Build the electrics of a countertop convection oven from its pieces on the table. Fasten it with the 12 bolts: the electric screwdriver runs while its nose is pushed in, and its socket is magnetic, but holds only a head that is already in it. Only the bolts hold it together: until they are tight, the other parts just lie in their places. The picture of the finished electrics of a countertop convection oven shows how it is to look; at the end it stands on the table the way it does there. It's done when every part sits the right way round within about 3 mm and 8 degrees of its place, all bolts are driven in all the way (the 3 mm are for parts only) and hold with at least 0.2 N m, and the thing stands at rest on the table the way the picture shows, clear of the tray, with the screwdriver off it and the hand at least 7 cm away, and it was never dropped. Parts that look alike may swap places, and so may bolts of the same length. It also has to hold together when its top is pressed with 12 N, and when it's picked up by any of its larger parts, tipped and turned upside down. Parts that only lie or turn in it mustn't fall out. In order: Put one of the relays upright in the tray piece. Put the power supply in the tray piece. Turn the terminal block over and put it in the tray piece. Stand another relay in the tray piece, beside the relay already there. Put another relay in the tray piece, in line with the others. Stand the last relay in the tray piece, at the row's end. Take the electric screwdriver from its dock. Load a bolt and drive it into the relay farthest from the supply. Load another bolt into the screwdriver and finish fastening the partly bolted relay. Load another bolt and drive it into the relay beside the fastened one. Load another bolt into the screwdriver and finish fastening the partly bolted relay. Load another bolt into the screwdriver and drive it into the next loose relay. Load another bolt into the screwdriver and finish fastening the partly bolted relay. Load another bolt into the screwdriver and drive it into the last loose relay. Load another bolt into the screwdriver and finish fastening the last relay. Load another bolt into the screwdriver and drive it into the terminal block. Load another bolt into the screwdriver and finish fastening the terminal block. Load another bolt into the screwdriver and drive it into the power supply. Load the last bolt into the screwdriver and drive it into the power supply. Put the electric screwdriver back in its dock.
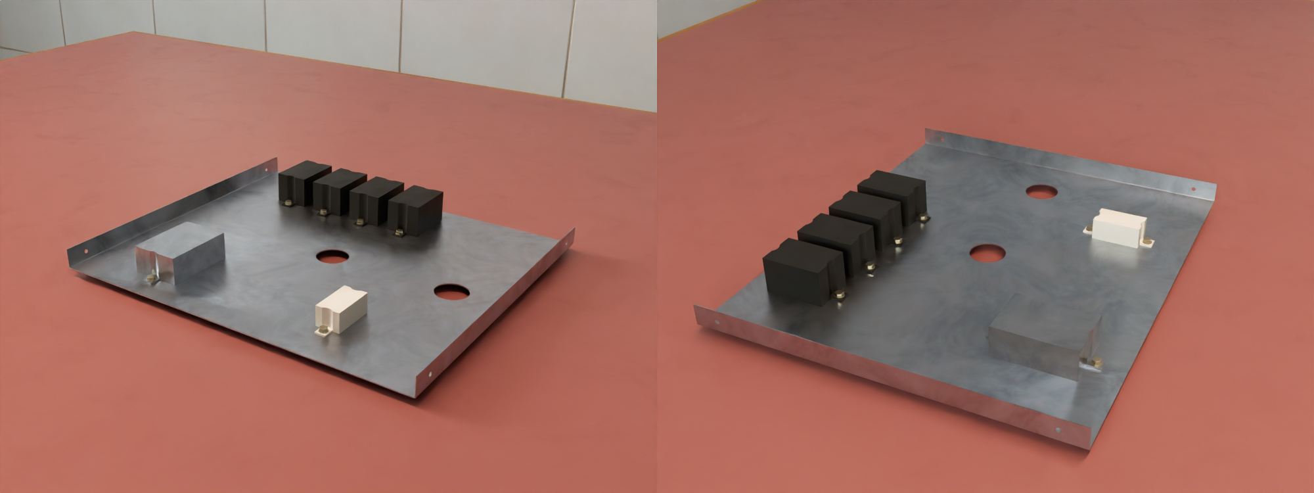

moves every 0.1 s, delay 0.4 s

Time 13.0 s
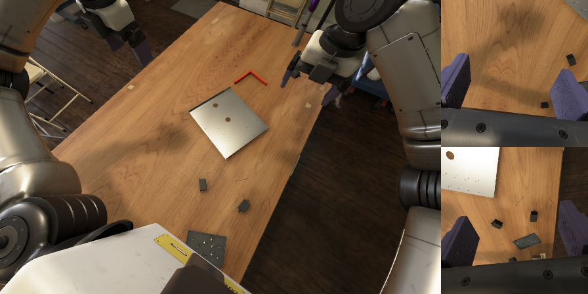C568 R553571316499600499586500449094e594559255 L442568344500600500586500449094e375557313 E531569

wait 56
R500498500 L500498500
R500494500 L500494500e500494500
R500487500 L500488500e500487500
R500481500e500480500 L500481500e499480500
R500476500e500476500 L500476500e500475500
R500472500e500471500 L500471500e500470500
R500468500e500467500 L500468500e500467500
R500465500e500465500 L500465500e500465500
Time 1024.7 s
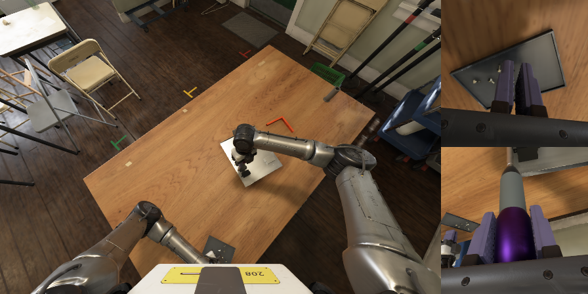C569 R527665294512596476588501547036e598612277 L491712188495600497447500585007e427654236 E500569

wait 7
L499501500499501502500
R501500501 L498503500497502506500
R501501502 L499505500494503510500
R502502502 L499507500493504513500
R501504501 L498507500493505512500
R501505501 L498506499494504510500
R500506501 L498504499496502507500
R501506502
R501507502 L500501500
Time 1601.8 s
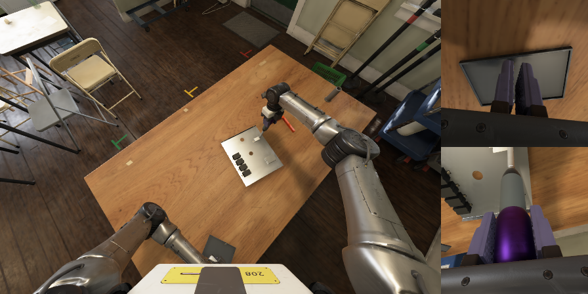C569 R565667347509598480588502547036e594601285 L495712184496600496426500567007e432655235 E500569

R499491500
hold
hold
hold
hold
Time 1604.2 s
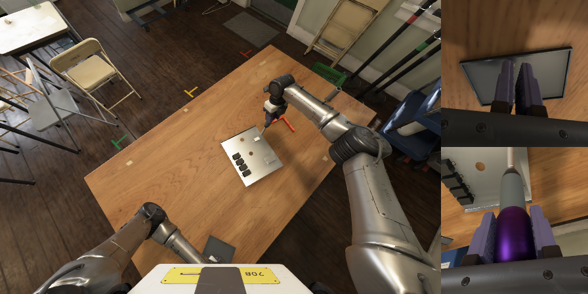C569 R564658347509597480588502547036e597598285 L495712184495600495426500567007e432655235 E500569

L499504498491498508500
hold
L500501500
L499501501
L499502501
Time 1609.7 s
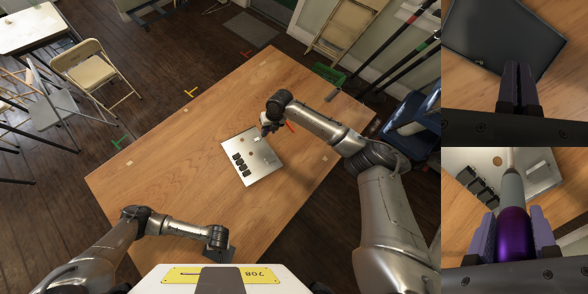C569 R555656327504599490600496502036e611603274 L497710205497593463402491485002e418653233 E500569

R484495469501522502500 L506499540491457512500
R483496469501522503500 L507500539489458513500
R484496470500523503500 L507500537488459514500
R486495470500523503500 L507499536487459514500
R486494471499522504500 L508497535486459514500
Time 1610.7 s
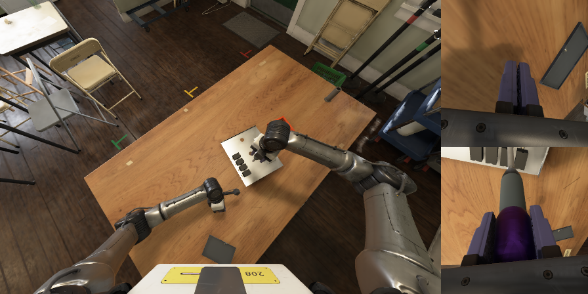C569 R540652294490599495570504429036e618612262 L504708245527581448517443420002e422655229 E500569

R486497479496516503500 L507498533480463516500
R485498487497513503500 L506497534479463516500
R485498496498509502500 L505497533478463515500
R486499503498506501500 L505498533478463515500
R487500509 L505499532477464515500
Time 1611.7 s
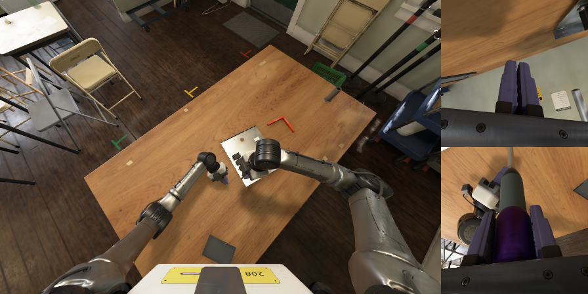C569 R525651281480598492532499405036e611621261 L509705280559564450580465549002e440655236 E500569

R499500502 L517499501490486504500
L519499494495493502500
L516500493
L511500494
L506500497
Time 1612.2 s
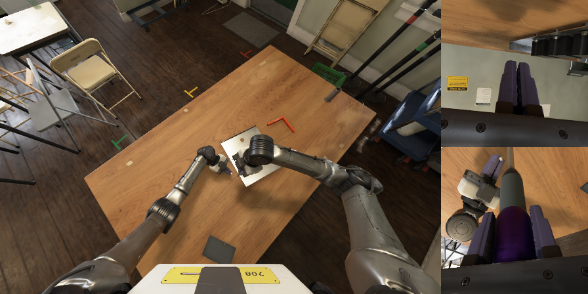C569 R522652284480598492532499405036e608622263 L515705289569559458553499585002e448654238 E500569

hold
hold
L500500500
hold
hold
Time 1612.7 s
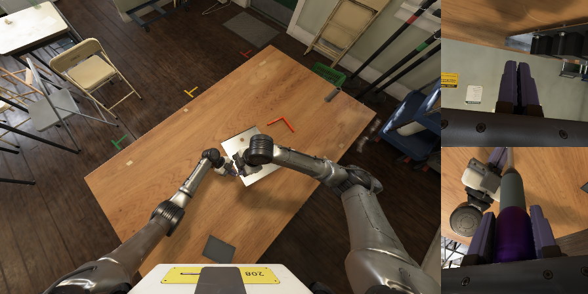C569 R522651284480598492532499405036e608622263 L521705287569559459551500586002e451655237 E500569

hold
hold
R500499500
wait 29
R499500501
R498503502
R497504504
R497504504
R497503503500501500500 L500499500
R498502501
R500501500
R501501499
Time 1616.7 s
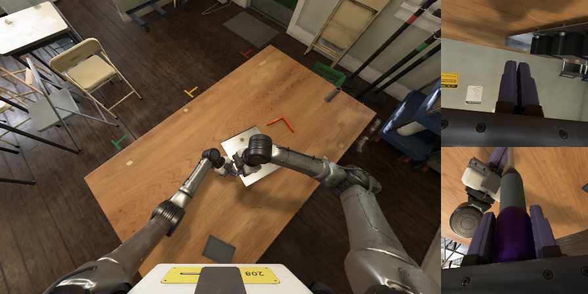C569 R521653285480598492532499405036e606623263 L520705287569559459551500586002e451655237 E500569

R501502499
hold
hold
hold
R501500501
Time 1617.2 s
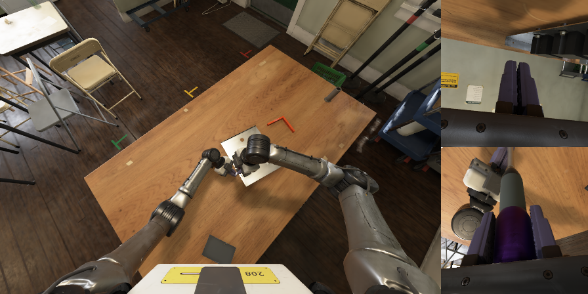C569 R521655285479598492531499405036e606624263 L521705287569559459551500586002e451655237 E500569

hold
hold
R500499500
hold
hold
hold
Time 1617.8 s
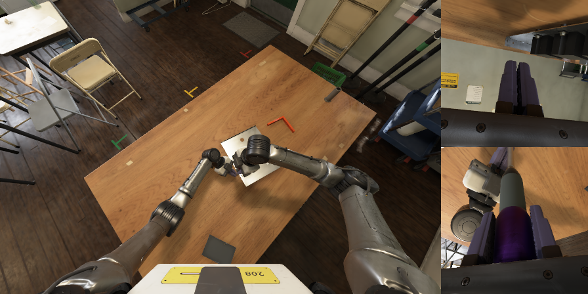C569 R521655285479598492531499405036e606624263 L520705286569559459551500586002e451655237 E500569

hold
hold
hold
hold
hold
hold
hold
hold
hold
hold
hold
hold
hold
hold
hold
hold
hold
hold
hold
hold
hold
hold
R500499500
hold
hold
hold
hold
hold
hold
hold
hold
hold
hold
hold
hold
hold
hold
hold
hold
hold
hold
hold
hold
hold
hold
R500500500
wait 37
R501499501
R501499501500498500500
R501499500500494500500
R500500500500487500500
R500500499500478500500
R501500499500471500500
R501499499500466500500e497488513
R501499499500464500500
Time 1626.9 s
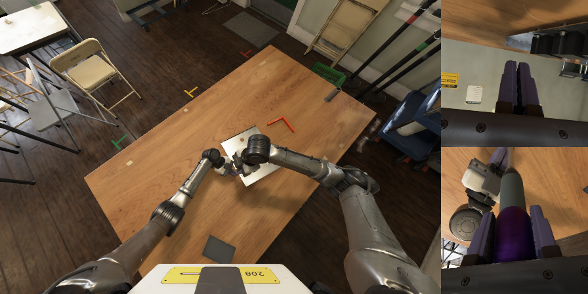C569 R521655285480597490540499408036e606623263 L520705286569559459551500586002e451655237 E500569

R501499499500463500500
R502499499500462500500
R502499499500462500500
R503499500500462500500
R502498500500462500500
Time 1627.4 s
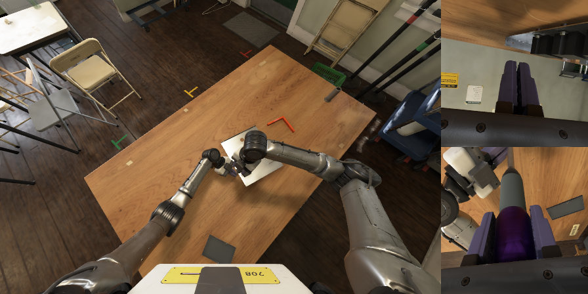C569 R522655285487597481581499441036e604618269 L521705287569559459551500586002e451655237 E500569

R502498500500463500500
R501499500500465500500
R501499501500470500500e494489510
R501499501500477500500
R501499501500485500500 L500500501
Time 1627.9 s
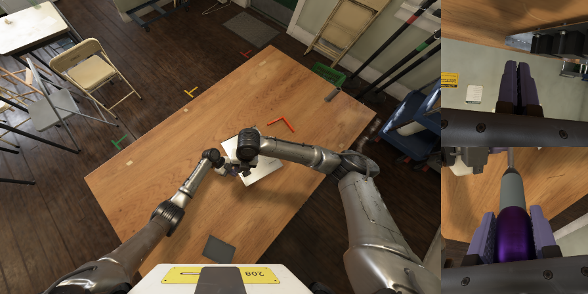C569 R523655284501597477600500506036e601613275 L521704287569559459551500586001e451655237 E500569

hold
R500499500500498500500
hold
hold
hold
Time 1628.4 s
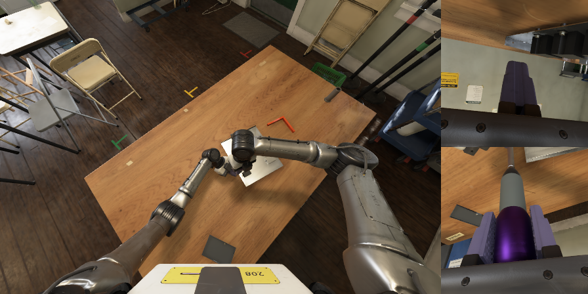C569 R523655285510597480588500547036e599610278 L520705287569559459551500586000e451655237 E500569

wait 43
R500500500
L500501500500500500515
hold
hold
hold
hold
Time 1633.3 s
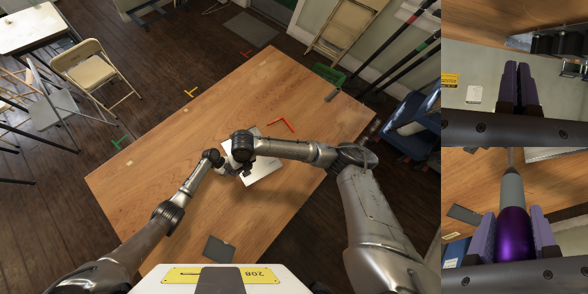C569 R523655285510597480588500547036e599610278 L520705287569559459551500586002e451655237 E500569

hold
R501498499 L499499501
R503497497 L495499503
R507495495 L490500504501501500500
R512494493 L485500504502502499500
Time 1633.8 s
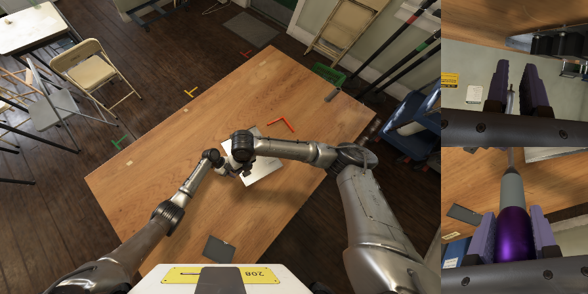C569 R523656285510597480588500547036e599610278 L520705287569559459551500586017e451655237 E500569

R518494495 L483500500505506499492
R525497500 L484501491510513498500
R531500509 L489502481515521497500
R536504518 L494503469520528495500
R538506524 L497504462524533494500
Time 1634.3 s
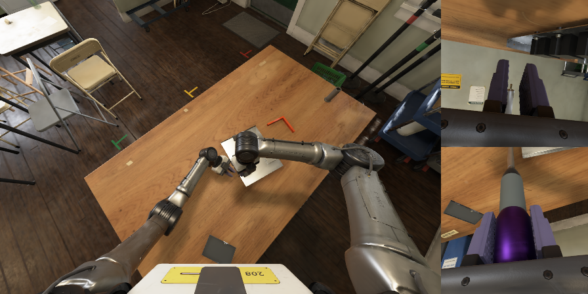C569 R529653282510597480588501547036e604609276 L514705287567561458556495582017e447655237 E500569

R539508527 L499504458526535494500
R539508527 L499503457526535494500
R538509526 L500501455526535494500
R536509524 L500501453525536494500
R535509522 L500501451525536494500
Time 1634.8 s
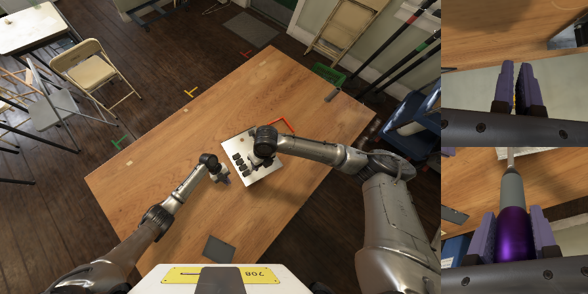C569 R546656291510597479588501547036e617604269 L511706272551572453585466540007e439657231 E500569

R532508520 L500502451525535495500
R526508517 L501501450524534496500
R518508513e503496499 L501500449522533497500
R509507507 L500499449521532499500
R504504503 L498500451520531501500
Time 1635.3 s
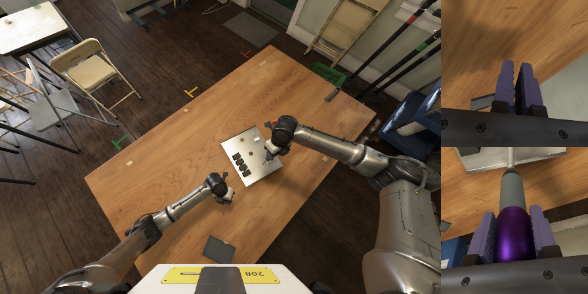C569 R565661303510597479588501547036e624601263 L511707247531588465582456464007e427658221 E500569

L498500451518530503500
L498502452515528504500
L499504454513525506500e508503494
L498507460511521506500
L498508470508516505500
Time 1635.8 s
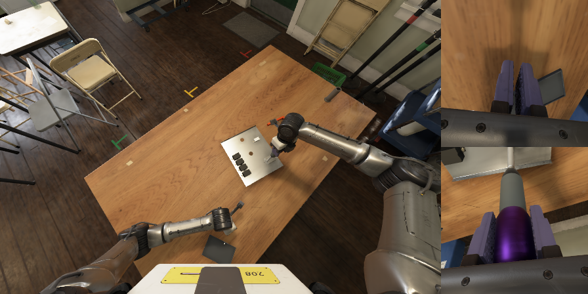C569 R570665307510597480588501547036e625600263 L511707221517598486544480413007e422658216 E500569

L498509480505510504500
L499509490
L500506497500501501500
L500503500
L500501500500500500500
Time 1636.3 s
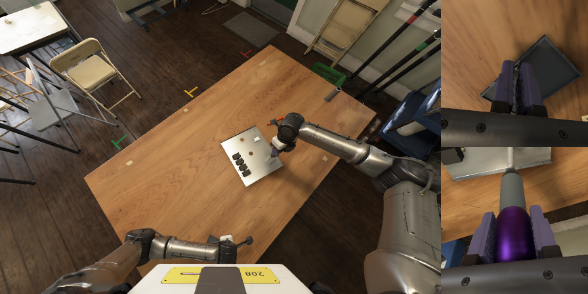C569 R570664307510597480588501547036e625600263 L510710203506600500513499401007e426659212 E500569

L500500500
hold
hold
hold
hold
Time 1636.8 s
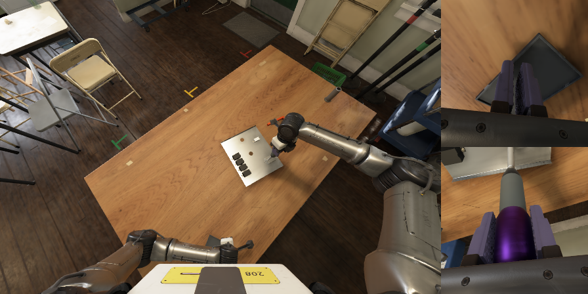C569 R570664307510597480588501547036e625600263 L510712202505600501512500401007e427659212 E500569

hold
hold
hold
hold
hold
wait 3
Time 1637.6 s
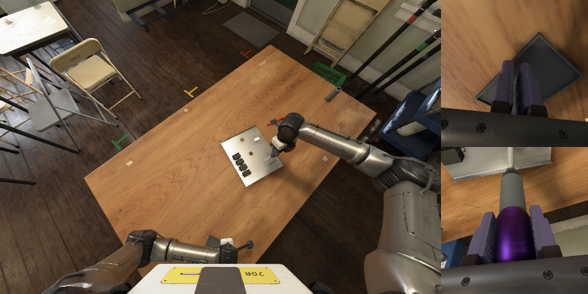C569 R570664307510597480588501547036e625600263 L510712202505600501512500401007e427659212 E500569

hold
hold
hold
hold
hold
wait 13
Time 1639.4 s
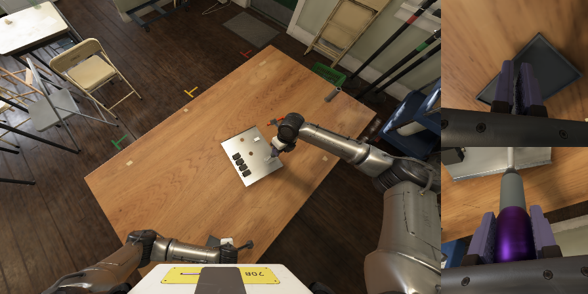C569 R570664307510597480588501547036e625600263 L510712202505600501512500401007e427659212 E500569

hold
hold
hold
hold
hold
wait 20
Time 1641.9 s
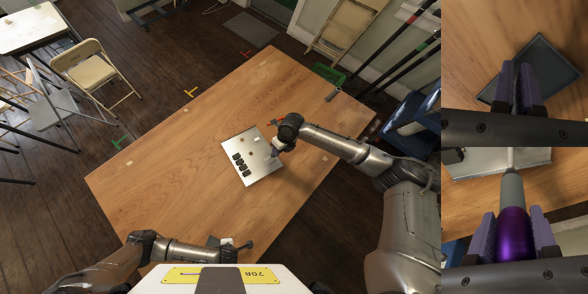C569 R570664307510597480588501547036e625600263 L510712202505600501512500401007e427659212 E500569

hold
R500500501
R500502502
R499505502
R499507502
R500509501
R501510501
R501510501
R500508501
R500504501
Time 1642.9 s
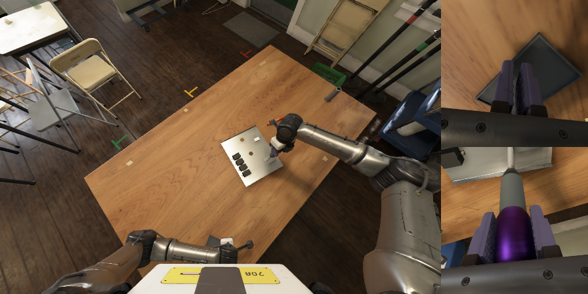C569 R570668308510597480588501547036e624602263 L510712202505600501512500401007e427659212 E500569

R501501501
R501500501
hold
R500499500
hold
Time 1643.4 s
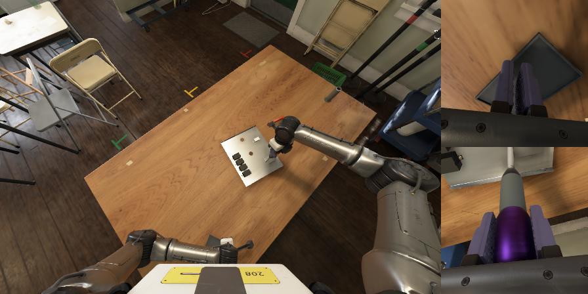C569 R570672308510597480588501547036e623603263 L510712202505600501512500401007e427659212 E500569

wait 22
R500500501
R500501501
hold
R501500500
hold
R500500500
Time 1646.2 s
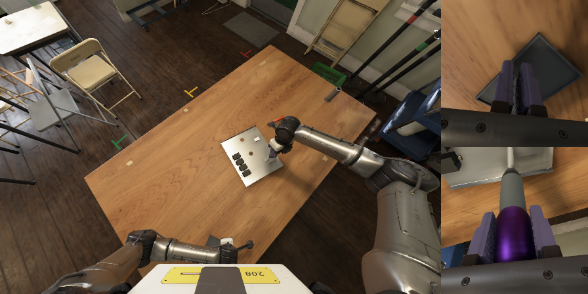C569 R570672308510597480588501547036e623604263 L510712202505600501512500401007e427659212 E500569

hold
R500500500
R500501500
hold
hold
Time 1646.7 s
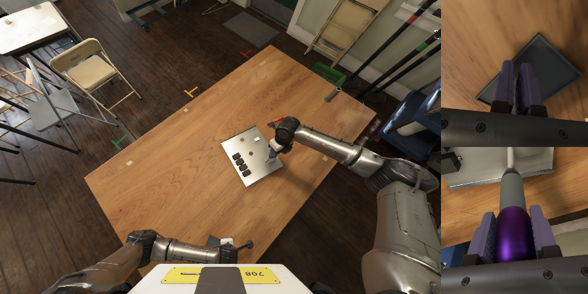C569 R570672308510597480588501547036e623604263 L510712202505600501512500401007e427659212 E500569

R500500501
hold
hold
hold
hold
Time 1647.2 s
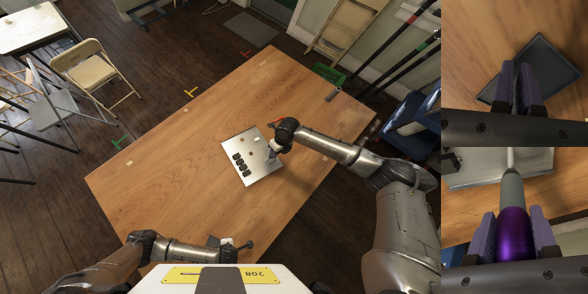C569 R570673308510597480588501547036e622604263 L510712202505600501512500401007e427659212 E500569

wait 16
R501500500
R501501500
R501502500
hold
hold
hold
hold
hold
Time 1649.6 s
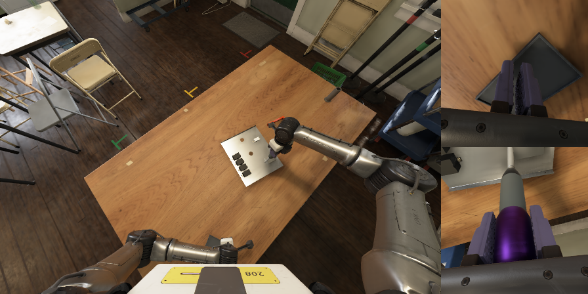C569 R570674308509597480588501547036e622604263 L510712202505600501512500401007e427659212 E500569

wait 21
R500502500
hold
hold
R500503500
hold
R500503499
R501504499
hold
R501504499
R501504499
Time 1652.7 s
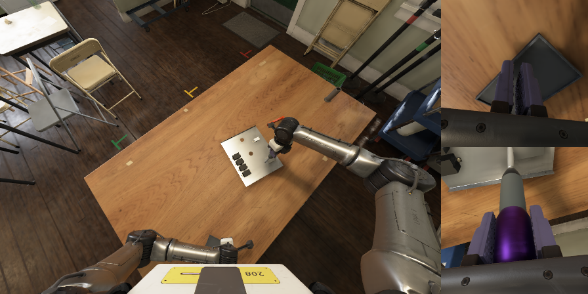C569 R570674308509597479588501547036e622605263 L510712202505600501512500401007e427659212 E500569

hold
hold
R500504499
hold
hold
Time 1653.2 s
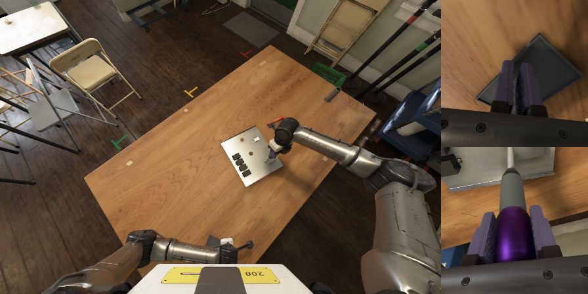C569 R570674308509597480588502547036e622605263 L510712202505600501512500401007e427659212 E500569

R501504499
hold
hold
R501504498
hold
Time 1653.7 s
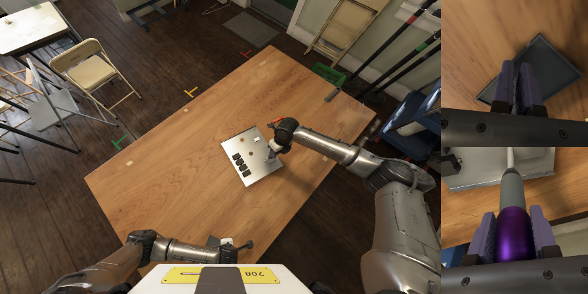C569 R570674308509597479588502547036e622605263 L510712202505600501512500401007e427659212 E500569

hold
hold
R501505499
hold
hold
